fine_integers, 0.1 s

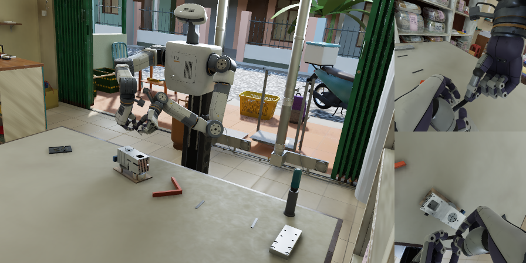R 570 20 236, -71 0 -70, 66 -34 -67, 0, tips 16 41 123, 16 54 124, 6 45 62, -10 43 56, -22 42 51. L 552 26 210, 66 -38 -64, -50 -86 0, 11, tips 18 -29 108, 18 -65 108, 6 -44 68, -10 -41 60, -21 -40 54. Base. Camera 1751 986 778, -83 -44 -34, -49 86 9
56994,2003,23565,-20847,-14614,8712,0,1595,4084,12319,1644,5424,12406,640,4513,6222,-994,4323,5595,-2173,4151,5099,55224,2620,21043,25732,-6944,11967,1082,1825,-2875,10763,1787,-6514,10754,649,-4400,6837,-981,-4137,5959,-2137,-3956,5418,0,0,0

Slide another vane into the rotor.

57002,1995,23578,-20848,-14613,8711,0,1691,4733,12085,1745,4710,12143,635,4519,6220,-1018,4314,5556,-2136,4148,5104,55100,2698,21084,25735,-6945,11962,1204,1728,-2808,10703,1774,-6574,10752,649,-4388,7330,-982,-3892,6347,-2079,-3893,5716,0,-13,3
